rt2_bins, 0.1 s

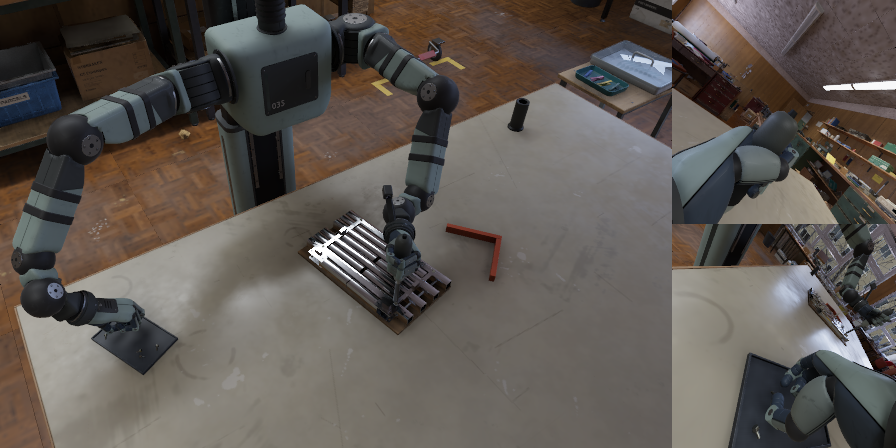R 358 -533 9, -1 0 -100, 13 99 0, 4, tips 15 27 90, 15 51 91, 5 36 62, -9 34 55. L 625 -86 183, 26 -96 11, -96 -27 -10, 0, tips 31 -55 85, 16 -28 62, 5 -27 61, -7 -24 58. Base. Camera 1101 -506 939, -59 38 -71, 54 84 1

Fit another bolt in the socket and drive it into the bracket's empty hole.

0 128 128 126 128 128 128 243 128 128 128 128 128 128 128 128 128 128 128 128 128 128 128 128 128 128 255 128 128 128 128 128 128 128 128 128 128 128 128 128 128 128
